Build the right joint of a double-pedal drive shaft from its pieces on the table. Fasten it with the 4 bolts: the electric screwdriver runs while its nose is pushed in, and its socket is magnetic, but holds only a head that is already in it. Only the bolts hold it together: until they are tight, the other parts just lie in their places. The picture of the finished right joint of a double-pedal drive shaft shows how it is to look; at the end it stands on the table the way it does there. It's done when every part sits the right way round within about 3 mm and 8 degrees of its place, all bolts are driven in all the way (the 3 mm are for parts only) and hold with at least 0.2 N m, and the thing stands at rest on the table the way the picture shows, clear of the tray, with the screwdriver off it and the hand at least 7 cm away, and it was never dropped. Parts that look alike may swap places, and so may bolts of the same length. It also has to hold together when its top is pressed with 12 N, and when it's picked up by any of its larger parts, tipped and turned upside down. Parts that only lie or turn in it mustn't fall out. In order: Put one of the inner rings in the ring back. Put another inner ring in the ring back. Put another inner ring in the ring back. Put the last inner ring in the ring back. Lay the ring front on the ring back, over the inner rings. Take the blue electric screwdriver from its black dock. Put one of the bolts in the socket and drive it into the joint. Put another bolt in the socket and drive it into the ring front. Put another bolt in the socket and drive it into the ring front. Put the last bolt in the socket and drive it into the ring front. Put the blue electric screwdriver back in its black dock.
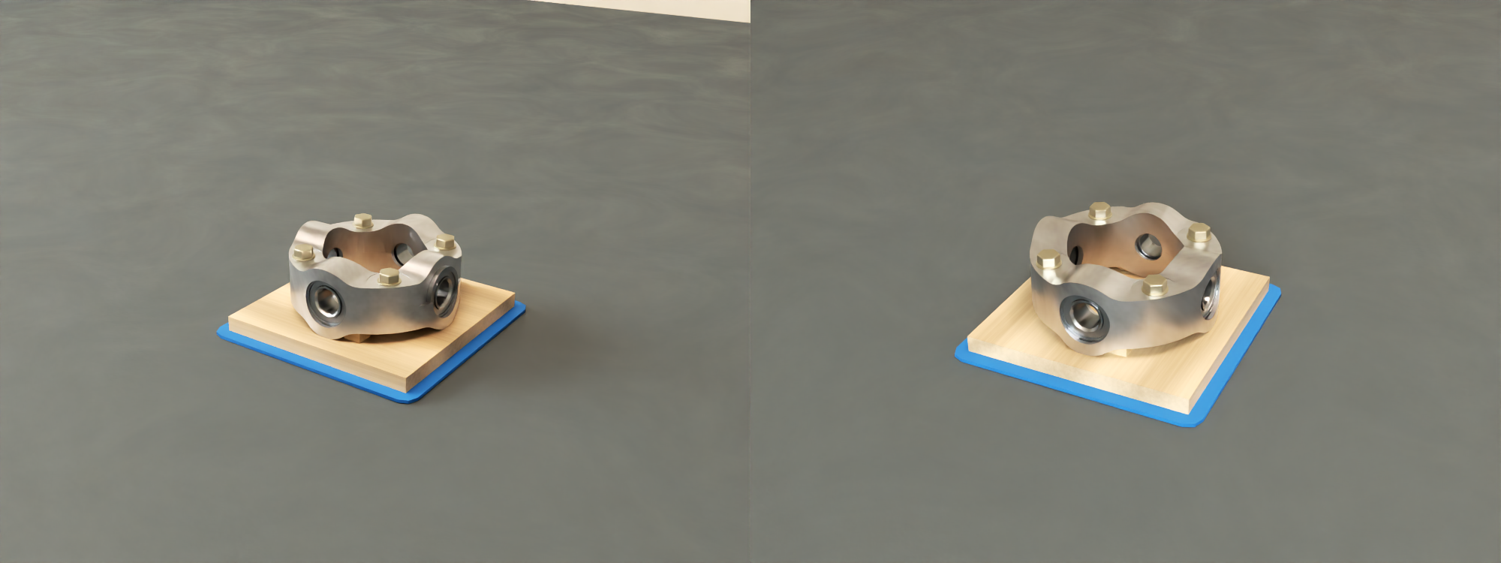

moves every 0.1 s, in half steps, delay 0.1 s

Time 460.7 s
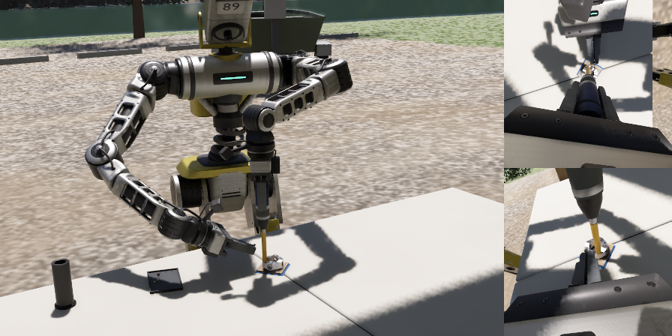C516 R497658609585545527531500405002e401605639 L503628606501600500504500600033e552558656

hold
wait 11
R506502502 L500506500
R514504505 L500504500
R523506509 L500502500
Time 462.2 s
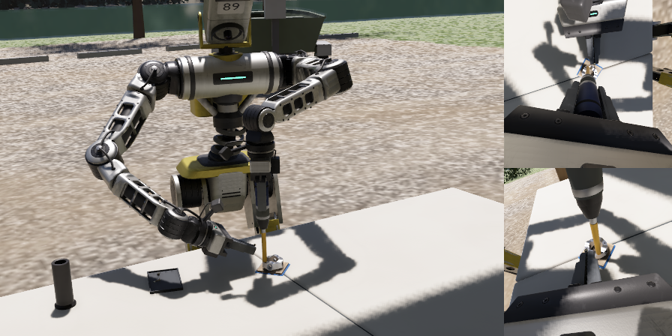C516 R498658610585544527531500405002e402605639 L503628606501600500504500600033e552558656

R529510508 L500502500
R529512508 L500500500
R520512507 L498500500
R510512503 L498498500
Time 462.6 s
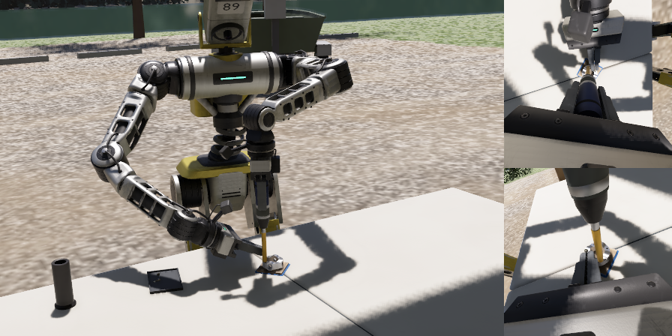C516 R504660611585544527531500405002e406607639 L503628606501600500504500600033e552557656

R504510502 L498496500
R502506500 L500494500
L500492500
L500488500
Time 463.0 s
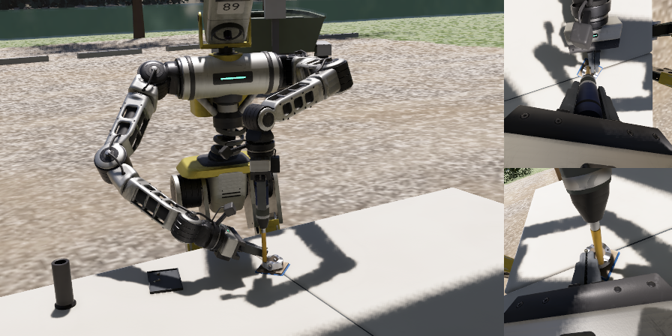C516 R504661611586544527531500405002e407608639 L503628606501600500504500600033e552557656

L500484500
R498504500 L502478498
R498500500 L502468496
R496494498502500498500 L498456496
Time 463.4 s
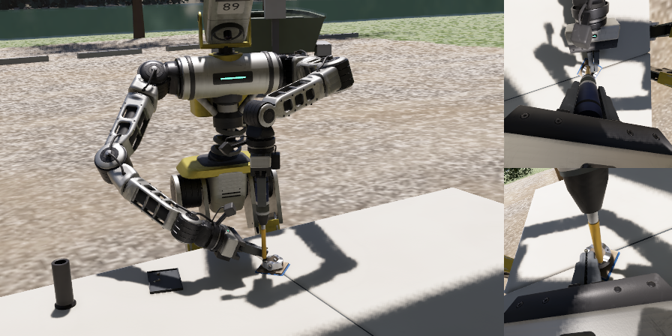C516 R504661611585544527531500405002e407608639 L503623605500600500504500600033e553555656

R494488494503500492500 L492450499
R489482491505500484500 L488452497
R487482483508500473500 L488462497
R485484479512500465500 L488472499
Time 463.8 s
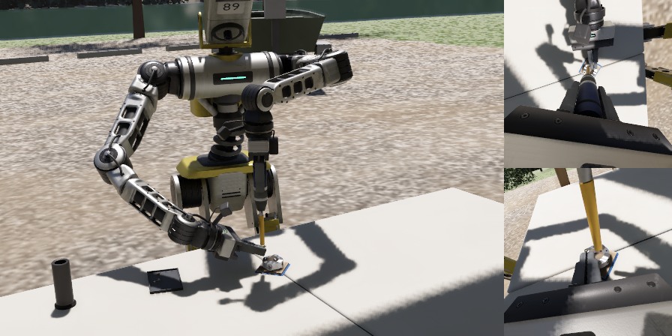C516 R502658609590533529530500405002e407610641 L501613605500600500504500600033e551550656

R483486479512500463500 L490482501
R485490483510500469500 L492490501
R491496487507500480500
R496498492503500488500 L500496500
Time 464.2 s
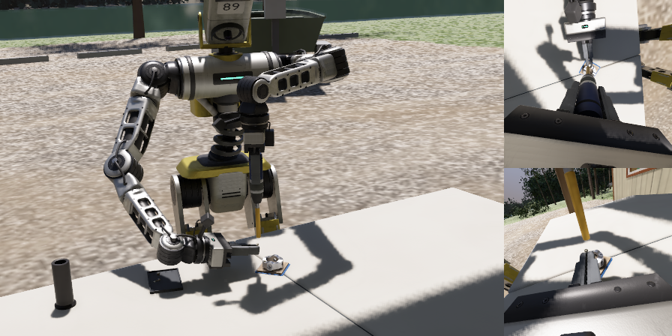C516 R499656605595510530531500405002e415614642 L500611605500600500504500600033e550549656

hold
hold
hold
hold
hold
